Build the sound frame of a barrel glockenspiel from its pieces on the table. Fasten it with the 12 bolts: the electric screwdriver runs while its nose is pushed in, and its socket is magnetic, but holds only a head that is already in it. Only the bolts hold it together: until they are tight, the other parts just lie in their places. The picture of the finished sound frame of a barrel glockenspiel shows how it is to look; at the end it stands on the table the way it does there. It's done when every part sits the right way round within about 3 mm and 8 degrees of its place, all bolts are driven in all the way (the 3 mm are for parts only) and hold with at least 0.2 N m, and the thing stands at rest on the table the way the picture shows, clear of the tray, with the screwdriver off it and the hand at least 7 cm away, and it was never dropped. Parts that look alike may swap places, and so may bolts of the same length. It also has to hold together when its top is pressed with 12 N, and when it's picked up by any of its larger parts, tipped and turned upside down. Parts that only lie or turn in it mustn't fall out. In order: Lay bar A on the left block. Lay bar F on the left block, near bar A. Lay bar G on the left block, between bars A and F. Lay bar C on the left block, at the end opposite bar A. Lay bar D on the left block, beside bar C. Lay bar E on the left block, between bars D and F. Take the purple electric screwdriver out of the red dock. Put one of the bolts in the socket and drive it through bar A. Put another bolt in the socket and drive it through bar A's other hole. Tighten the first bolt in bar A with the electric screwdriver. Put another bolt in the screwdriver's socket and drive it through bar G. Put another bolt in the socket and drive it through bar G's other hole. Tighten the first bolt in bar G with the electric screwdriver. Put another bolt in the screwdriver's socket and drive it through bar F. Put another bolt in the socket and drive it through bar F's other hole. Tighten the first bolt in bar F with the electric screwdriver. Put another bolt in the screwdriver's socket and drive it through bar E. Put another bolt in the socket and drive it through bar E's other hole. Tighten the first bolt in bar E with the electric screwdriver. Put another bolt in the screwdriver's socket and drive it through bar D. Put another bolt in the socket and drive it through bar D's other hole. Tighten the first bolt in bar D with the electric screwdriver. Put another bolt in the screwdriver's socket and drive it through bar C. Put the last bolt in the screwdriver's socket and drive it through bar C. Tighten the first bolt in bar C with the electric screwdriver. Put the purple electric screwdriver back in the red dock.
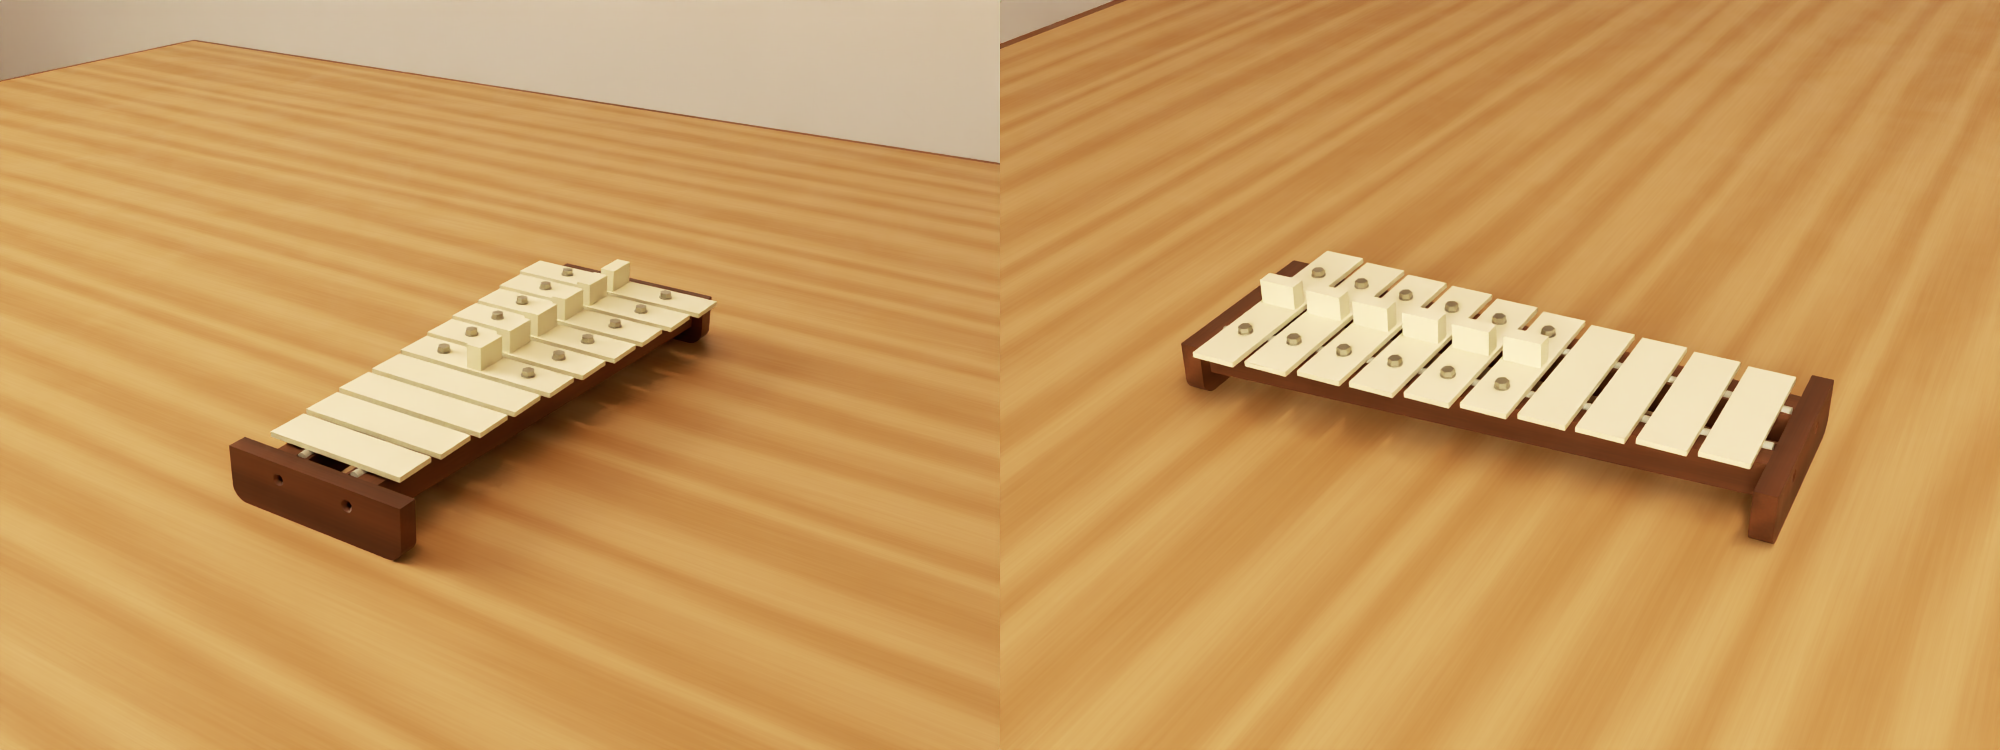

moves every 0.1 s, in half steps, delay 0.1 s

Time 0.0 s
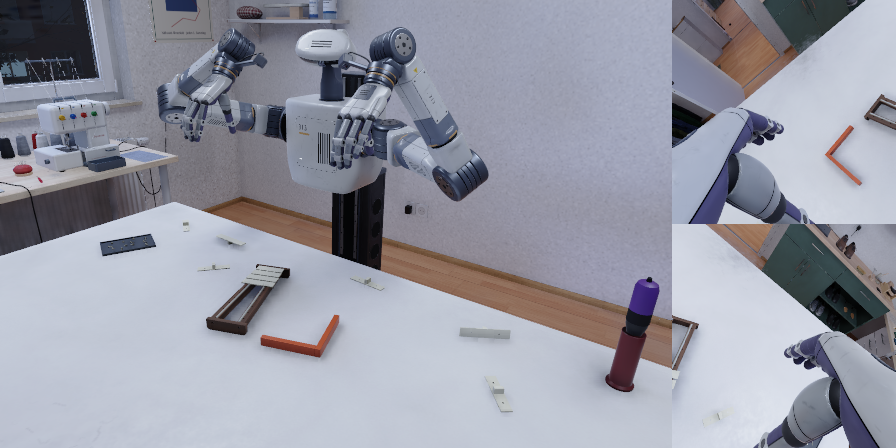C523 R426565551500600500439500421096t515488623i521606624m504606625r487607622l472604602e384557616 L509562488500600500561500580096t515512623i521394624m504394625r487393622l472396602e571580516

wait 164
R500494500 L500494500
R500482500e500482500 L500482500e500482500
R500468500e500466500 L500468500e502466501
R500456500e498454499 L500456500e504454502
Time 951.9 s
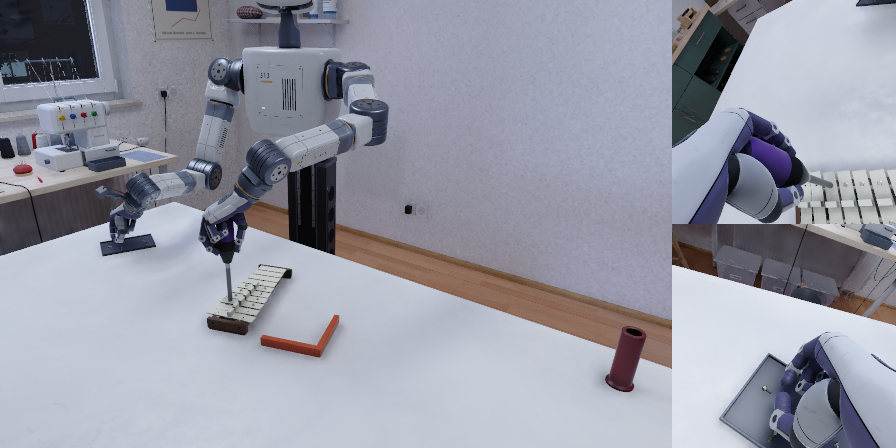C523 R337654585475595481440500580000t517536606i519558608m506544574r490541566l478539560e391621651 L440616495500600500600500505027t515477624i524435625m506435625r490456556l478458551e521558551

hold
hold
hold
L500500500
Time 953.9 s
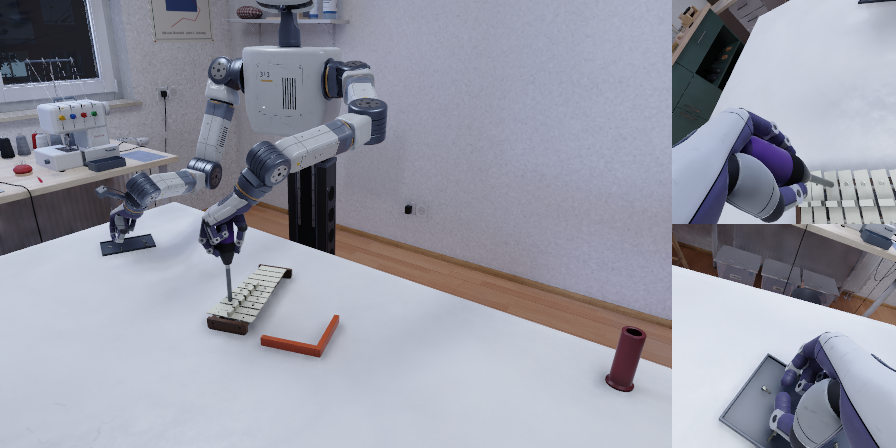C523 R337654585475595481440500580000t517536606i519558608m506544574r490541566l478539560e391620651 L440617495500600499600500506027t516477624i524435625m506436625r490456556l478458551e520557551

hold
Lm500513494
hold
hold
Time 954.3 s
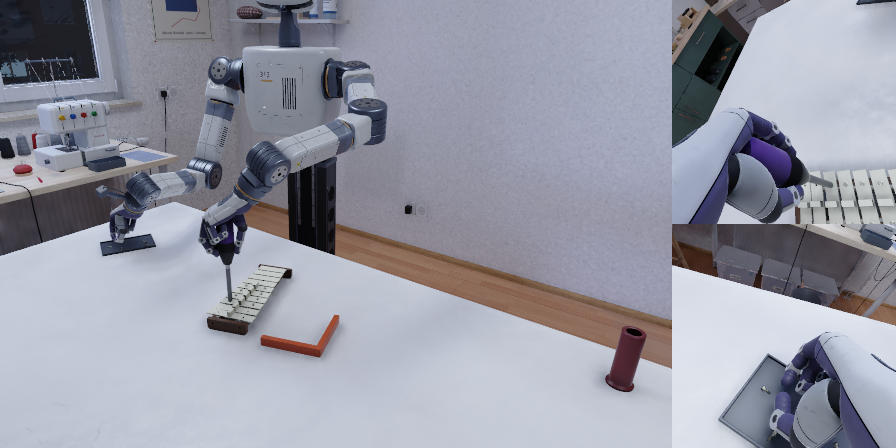C523 R337654585475595481440500580000t517536606i519558608m506544574r490541566l478539560e391620651 L440617495500600500600500506027t515477624i524435625m506436625r490456556l478458551e520557551

Lt501465487
hold
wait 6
L500506500500498500500
L500502500500494500500
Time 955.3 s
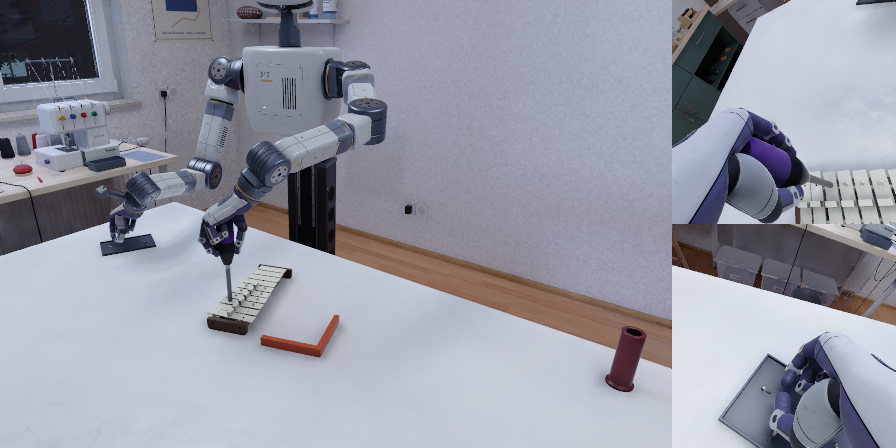C523 R337654585475595481440500580000t517536606i519558608m506544574r490541566l478539560e391620651 L440617495500600499600500506027t515477624i524435625m506436625r490456556l478458551e520557551

L502500501500492500500
L502500501500490500500
L500500500500500500500
L500500500500514500500
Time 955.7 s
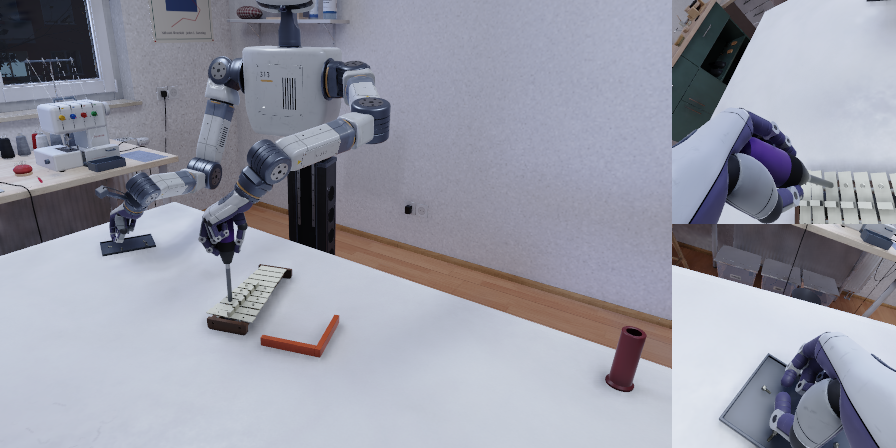C523 R337654585475595481440500580000t517536606i519558608m506544574r490541566l478539560e391620651 L440617495500600499599500510027t514477624i524435625m506435625r490456556l478458551e522557551

L500500500500508500500
L500498500501490498500
L500498500500494500500
L500496500500512500500t502465487
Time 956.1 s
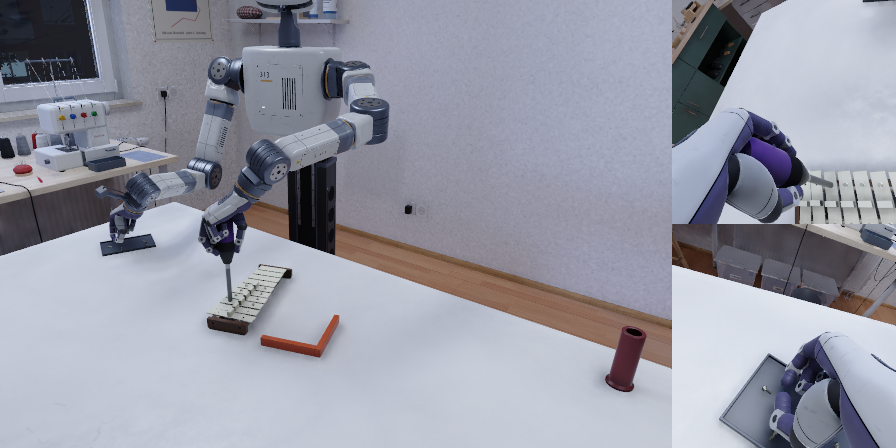C523 R337654585475595481440500580000t517536606i519558608m506544574r490541566l478539560e391620651 L440617495501600499600499509027t514477624i524435625m506435625r490456556l478458551e522557551

L500496500500508500500
L498496499500490500500i497516494
L500496500500492500500
L502496501500510500500
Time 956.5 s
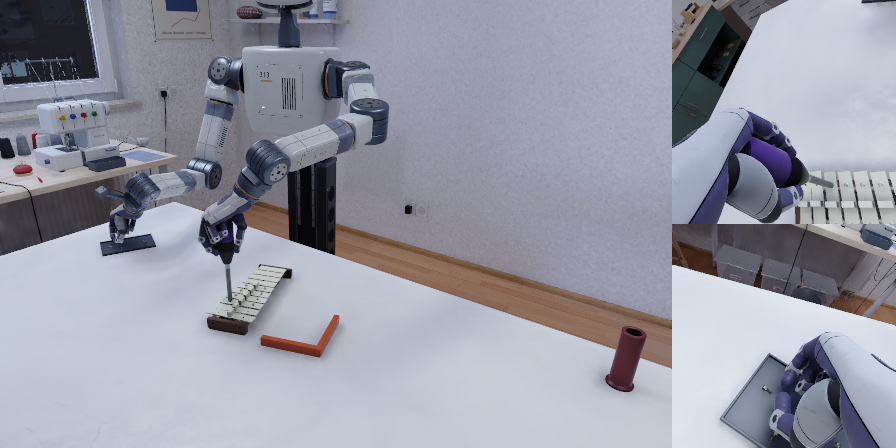C523 R337654585475595481440500580000t517536606i519558608m506544574r490541566l478539560e391620651 L440617495501600500600499509027t514477624i524435625m506435625r490456556l478458551e521557551

L500494500500510500500
L500494500500492500500
L500492500
L502492501500504500500e498492499
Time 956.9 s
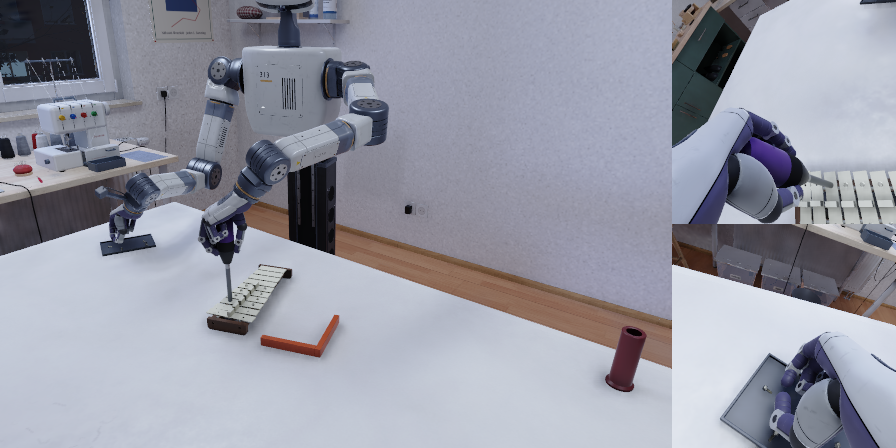C523 R337654584475595481440500580000t517536606i519558608m506544574r490541566l478539560e391620651 L440616495501600500600499509027t514477624i524435625m506435625r490456556l478458551e521557551

hold
L500494500498504499500
Lt503465487
hold
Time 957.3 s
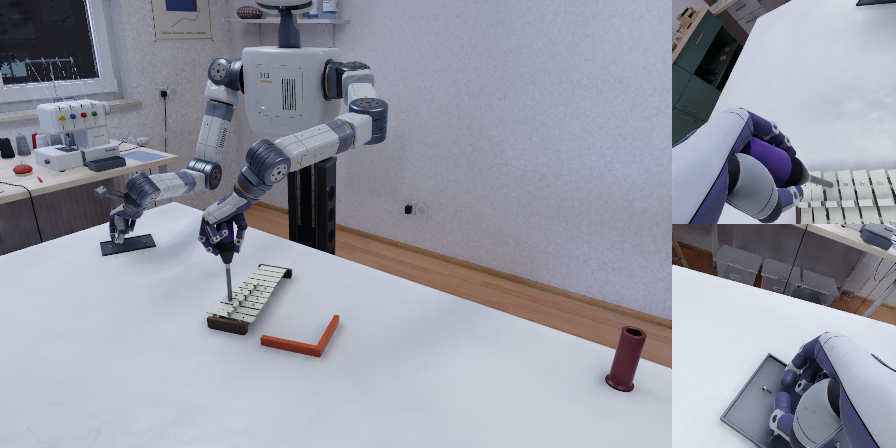C523 R337654584475595481440500580000t517536606i519558608m506544574r490541566l478539560e391620651 L440616495501600500600499505027t514477624i524435625m506435625r490456556l478458551e521557550

hold
hold
L500494500500500500500
L499496502500496500500
L499496502500490500500
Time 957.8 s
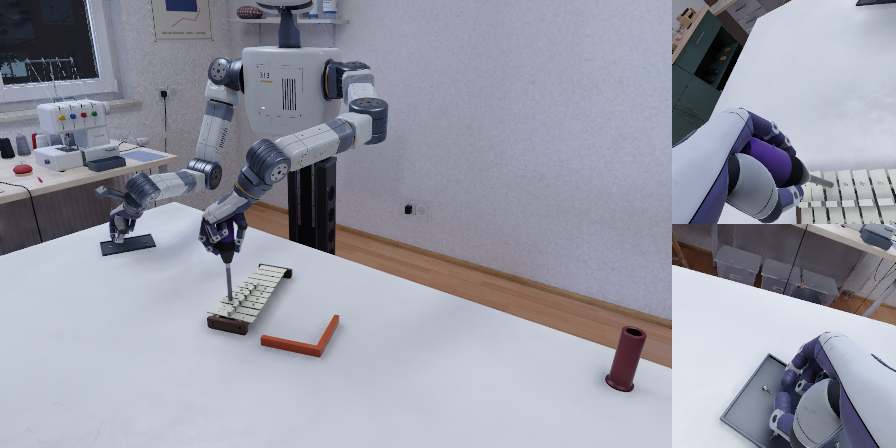C523 R337654584475595481440500580000t517536606i519558608m506544574r490541566l478539560e391620651 L440616495500600500600500506027t515477624i524435625m506435625r490456556l478458551e521557550

L499496502500500500500
L501498503500514500500
L499500502500508500500
L500498500500490500500
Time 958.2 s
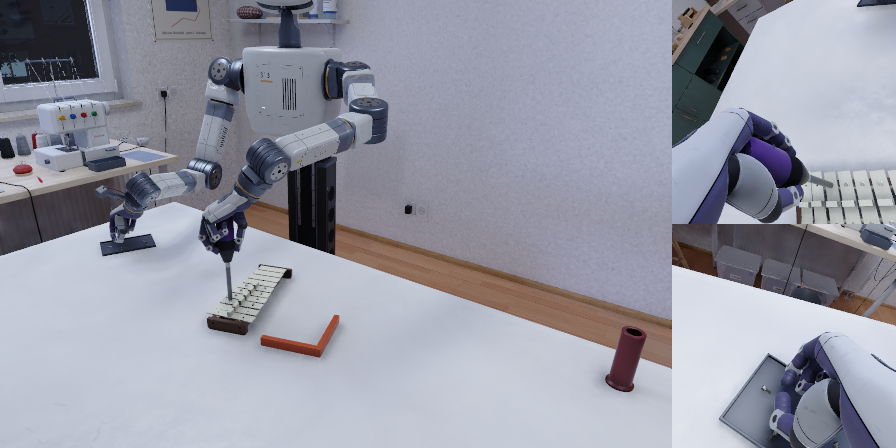C523 R337654585475595481440500580000t517536606i519558608m506544574r490541566l478539560e391620651 L440616495500600500600500503027t514477624i524435625m506435625r490456556l478458551e520557551

L502496501500494500500
L502496501500510500500
L499496502
L497496501500500500500
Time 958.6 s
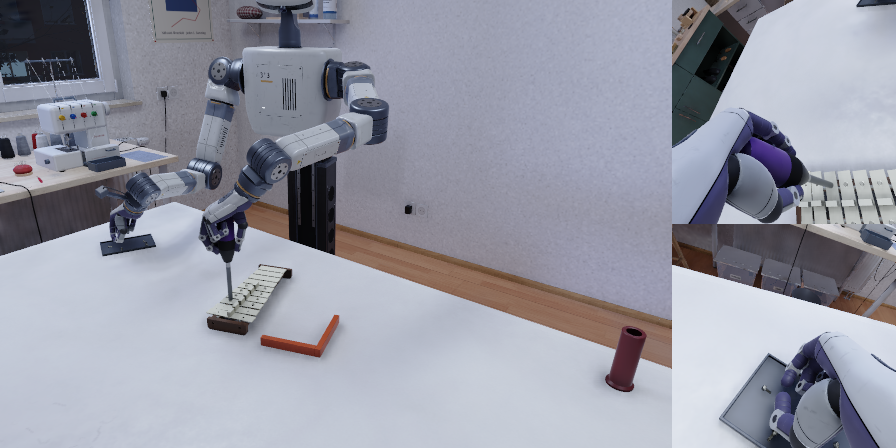C523 R338654585475595481440500580000t517536606i519558608m506544574r490541566l478539560e391620651 L440616495500600500600500503027t514477624i524435625m506435625r490456556l478458551e520557551

L500496500500494500500
hold
hold
hold
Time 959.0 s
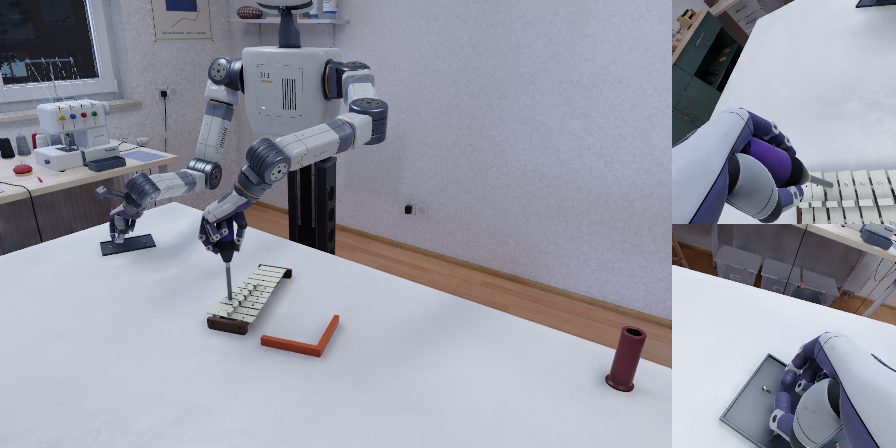C523 R337654585475595481440500580000t517536606i519558608m506544574r490541566l478539560e391620651 L440616495500600500600500505027t514477624i524435625m506435625r490456556l478458551e521557550

hold
hold
hold
L500494500500496500500
L502490501500490500500
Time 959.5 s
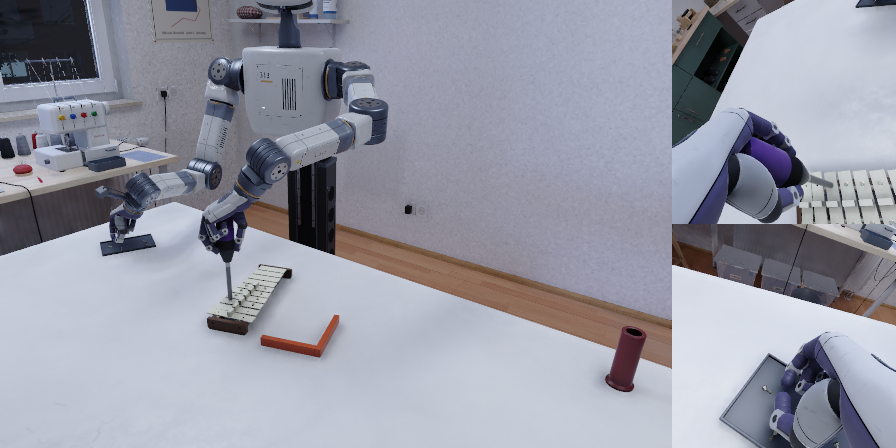C523 R337654585475595481440500580000t517536606i519558608m506544574r490541566l478539560e391620651 L440616495500600500600500505027t514477624i524435625m506435625r490456556l478458551e521557550

L504486500498482499500e522482499
L507482499498474499500
L510482498500470500500
L512486497502468501500
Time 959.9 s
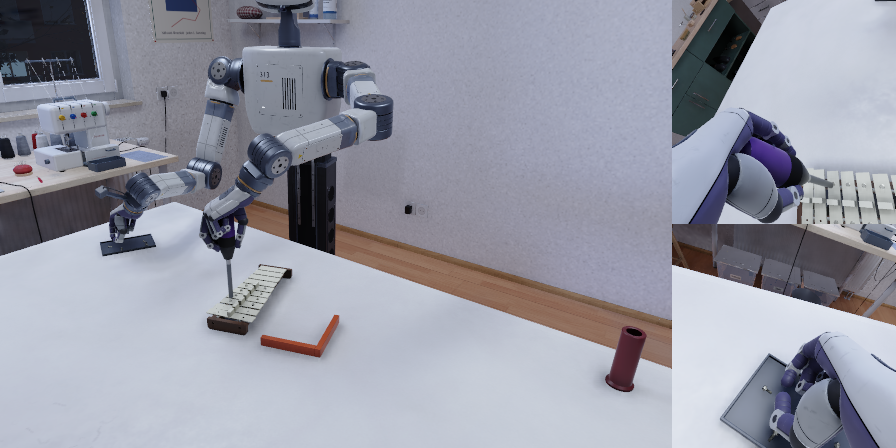C523 R337654585475595481440500580000t517536606i519558608m506544574r490541566l478539560e391620651 L441613495501600500598499520027t514477624i524435625m506435625r490456556l478458551e526553550

L516486494500466500500
L518490495500464500500e526472500
L518490493500464500500
L520494494500464500500
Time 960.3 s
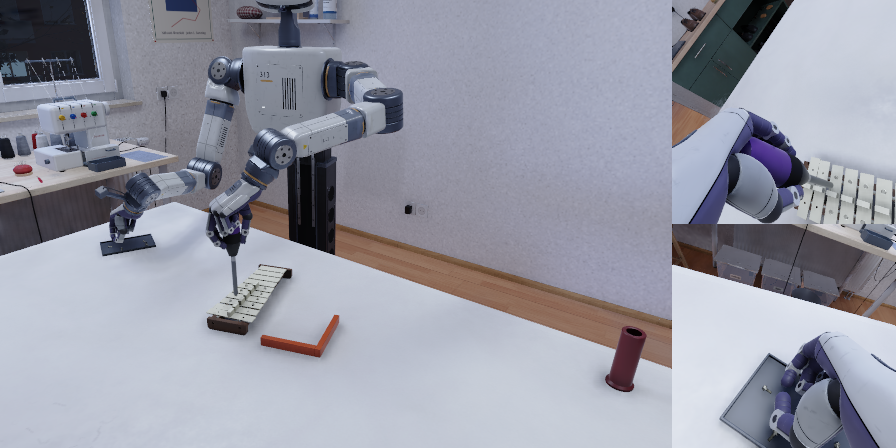C523 R337654585475595481440500580000t517536606i519558608m506544574r490541566l478539560e391620651 L444611493501600500590499545027t514477624i524435625m506435625r490456556l478458551e532548551

L520496494500464500500
L518496493500464500500t503465487
L518494493500466500500
L518496495500466500500
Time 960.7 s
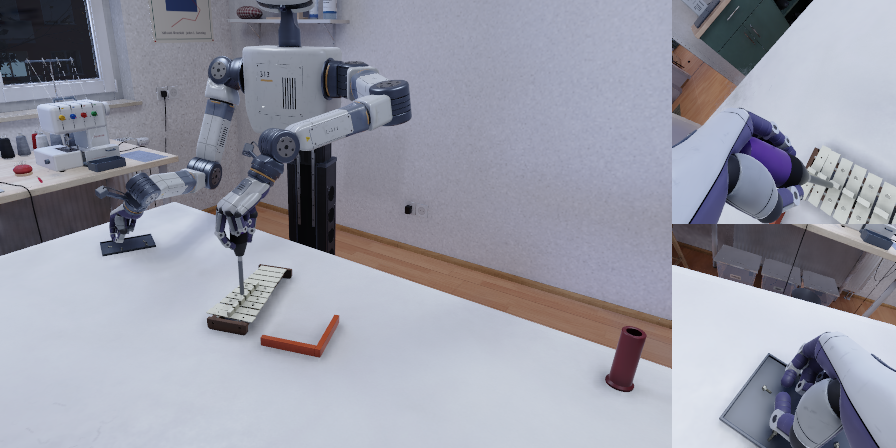C523 R337654585475595481440500580000t517536606i519558608m506544574r490541566l478539560e391620651 L449611492501600500575499567027t514477624i524435625m506435625r490456556l478458551e535545551

L518498495500464500500e503484499
L518500495500464500500
L515500496500468500500
L511502496501472498500
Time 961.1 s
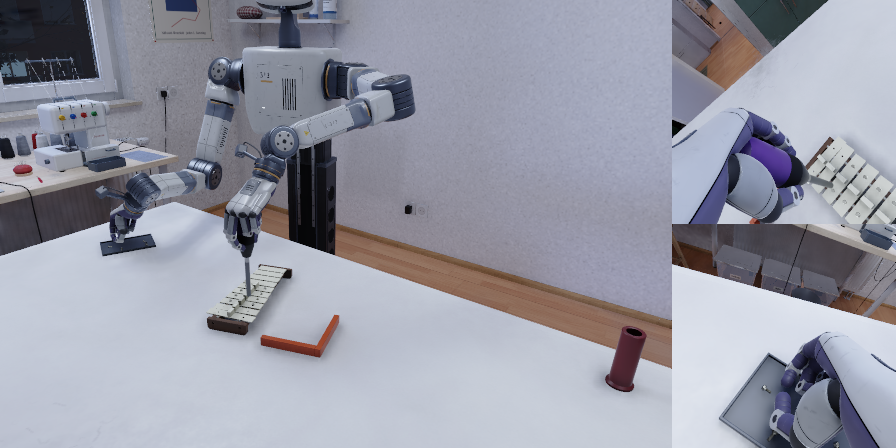C523 R337654585475595481440500580000t517536606i519558608m506544574r490541566l478539560e391621651 L452611491500600500555500584027t514477624i524435625m506435625r490456556l478458551e536543551

L508502497501476498500
L504502500500482500500
L502500501500488500500
L499500502500492500500
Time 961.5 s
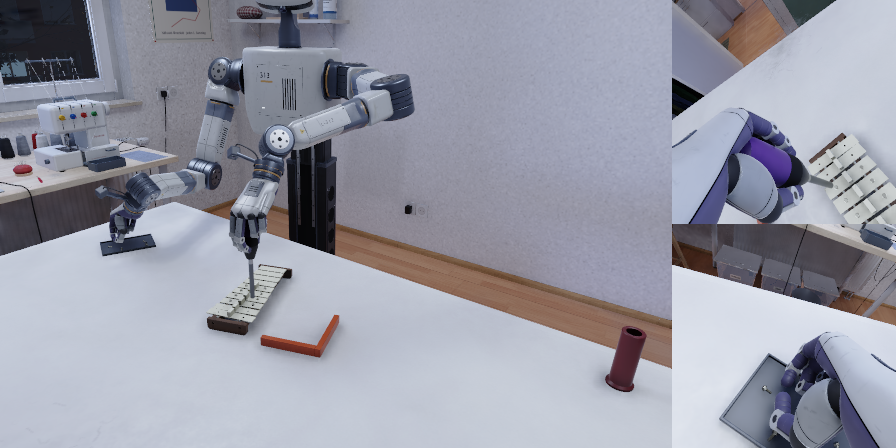C523 R337654585475595481440500580000t517536606i519558608m506544574r490541566l478539560e391621651 L454612490500600501541499591027t514477624i524435625m506435625r490456556l478458551e535543551

L499498502500494500500
hold
Lt504465487
L501498503
